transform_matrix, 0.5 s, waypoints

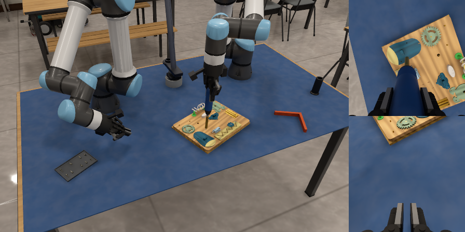R 409 -401 96, -6 74 -67, 97 -12 -22, 8. L 509 -59 264, -1 0 -100, -99 11 1, 32. Camera 1337 -579 925, -71 31 -63, 40 92 1
right matrix: 0.239 0.969 -0.062 0.409 0.667 -0.117 0.736 -0.401 0.706 -0.218 -0.674 0.096; gripper: 0.008
left matrix: -0.108 -0.994 -0.011 0.509 -0.994 0.108 -0.003 -0.059 0.004 0.011 -1.000 0.264; gripper: 0.032

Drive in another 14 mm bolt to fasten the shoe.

right matrix: 0.478 0.879 0.011 0.421 0.740 -0.409 0.535 -0.478 0.474 -0.247 -0.845 0.093; gripper: 0.009
left matrix: -0.035 -0.999 -0.003 0.529 -0.999 0.035 -0.003 -0.037 0.003 0.003 -1.000 0.235; gripper: 0.000
